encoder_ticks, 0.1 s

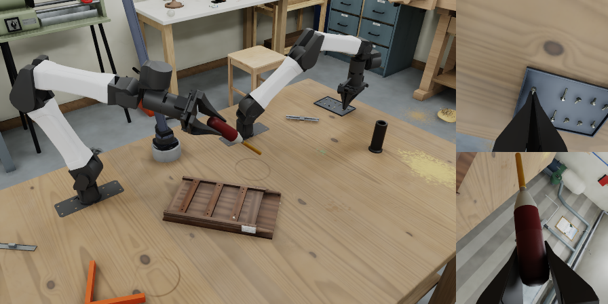R joints 48 -21 122 4 96 41, 324 10 267, 72 64 -26, -39 68 62, 35. L joints -76 51 52 76 90 22, 180 723 25, 0 1 -100, -99 -14 0, 2. Camera 1027 -464 782, -67 47 -58, 59 81 -2
2597,1810,3438,2091,3143,2518,35,1180,2632,2645,2910,3072,2296,2

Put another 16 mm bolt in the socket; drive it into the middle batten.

2624,1857,3459,2008,3145,2490,30,1200,2628,2613,2950,3060,2310,1
